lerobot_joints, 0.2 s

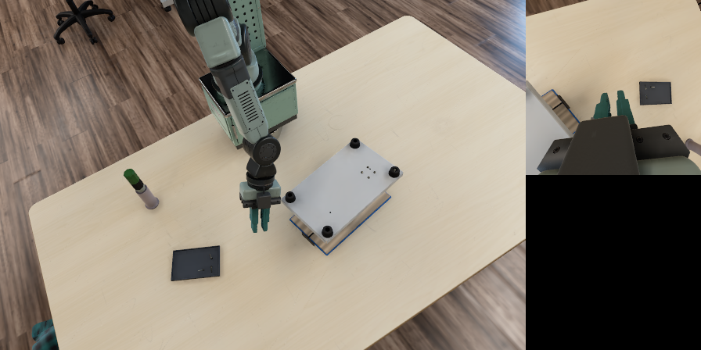R joints 28 34 14 126 72 -23 -80, 449 -216 188, 36 -37 -86, -29 -92 27, 16. Camera 894 -322 1084, -53 18 -83, 49 86 -13
{"j1.pos": 27.8, "j2.pos": 33.7, "j3.pos": 14.4, "j4.pos": 125.8, "j5.pos": 71.9, "j6.pos": -23.1, "j7.pos": -80.5, "grip.pos": 17}

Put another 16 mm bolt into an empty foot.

{"j1.pos": 35.1, "j2.pos": 35.9, "j3.pos": 12.0, "j4.pos": 123.7, "j5.pos": 69.0, "j6.pos": -13.6, "j7.pos": -87.7, "grip.pos": 20}
